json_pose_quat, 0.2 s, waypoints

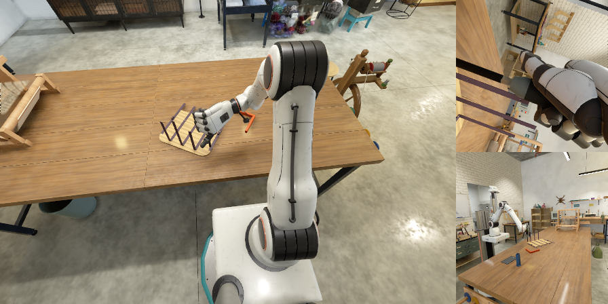R 565 246 178, 41 85 -32, -90 44 4, 0, tips 92 136 112, 31 51 92, 8 53 78, -17 55 73, -41 64 74. Base. Camera 11 149 789, 53 -6 -85, -12 -99 0
{"arm": {"position": [0.565, 0.246, 0.178], "rotation": [0.485, -0.419, 0.697, 0.322], "gripper": 0.000, "thumb": [0.092, 0.136, 0.112], "index": [0.031, 0.051, 0.092], "middle": [0.008, 0.053, 0.078], "ring": [-0.017, 0.055, 0.073], "little": [-0.041, 0.064, 0.074]}, "base": [0.000, 0.000, 0.000]}

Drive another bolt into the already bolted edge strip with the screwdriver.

{"arm": {"position": [0.566, 0.245, 0.171], "rotation": [0.483, -0.421, 0.697, 0.322], "index": [0.032, 0.052, 0.090], "middle": [0.007, 0.055, 0.078], "ring": [-0.017, 0.057, 0.071]}}
